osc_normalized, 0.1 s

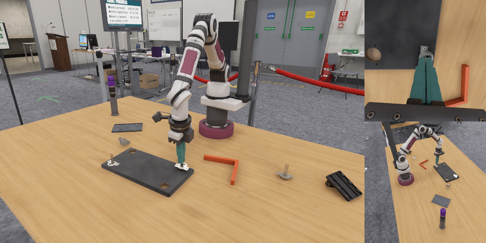R 381 85 820, -19 -12 -97, -97 -10 21, 0. Camera 907 503 1232, -73 -57 -38, -62 79 0

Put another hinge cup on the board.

[-0.001, -0.001, -0.005, 0.000, 0.000, 0.000, 1.00]
